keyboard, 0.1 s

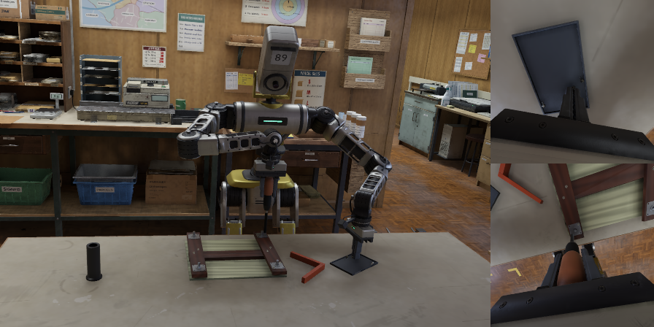R 119 565 1586, 0 100 1, -99 0 -14, 34. L 440 738 1481, 0 100 0, -29 0 96, 2. Base. Camera 1515, 2 28 96, 100 -6 0

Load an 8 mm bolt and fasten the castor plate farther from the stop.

R> f1 x9 L> a10 r5 e1 j2 x1
